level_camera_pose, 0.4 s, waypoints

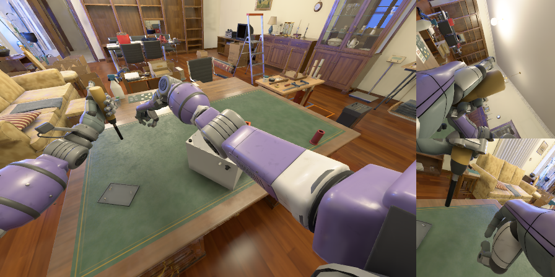R -268 370 492, -18 98 -11, -94 -14 33, 2, tips 18 35 106, 18 59 108, 6 44 74, -10 41 66. L -299 201 439, 78 -37 51, 56 2 -83, 0, tips 66 -95 79, 21 -32 78, 5 -27 63, -11 -27 54. Base. Head -28 42. Camera 618, 0 67 74, 100 0 0
R433592373482598489406486533002t500500500i500500500m500500500r500500500 L425550360578463551556502417000t500500500i500500500m500500500r500500500 B500500500 E500500

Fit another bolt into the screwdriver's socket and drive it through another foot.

R433592373482598489406486533001i501500499 L425550360578464551556502417000t498500501i500500494m500498498r500498497 B508565500
